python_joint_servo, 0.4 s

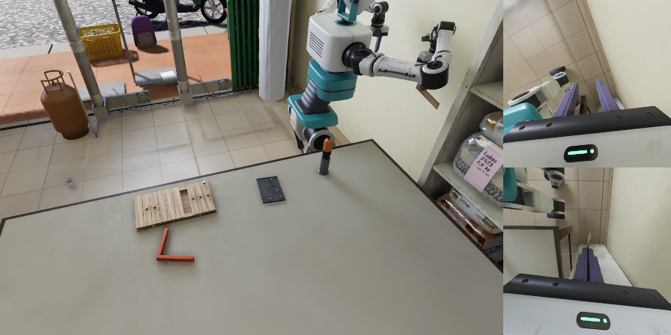R joints 112 67 -91 120 -72 102 148, 363 -290 1042, 0 1 -100, 100 -6 0, 2. L joints 108 54 -97 121 -77 91 145, 379 213 991, 0 -1 -100, 98 -20 0, 43. Torso joints 355. Base. Camera -706 -1437 1761, 16 73 -66, 97 -23 -2
right.servo_j([1.956, 1.177, -1.587, 2.096, -1.265, 1.779, 2.587])
right.gripper.move(0.002)
left.servo_j([1.883, 0.943, -1.687, 2.106, -1.344, 1.591, 2.524])
left.gripper.move(0.043)
torso.move(0.355)
base.move(0.000, 0.000, 0.000)

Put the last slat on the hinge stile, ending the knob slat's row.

right.servo_j([1.973, 1.309, -1.570, 2.165, -1.259, 1.823, 2.614])
right.gripper.move(0.000)
left.servo_j([1.861, 0.818, -1.675, 2.029, -1.347, 1.581, 2.488])
base.move(0.000, 0.000, 0.052)
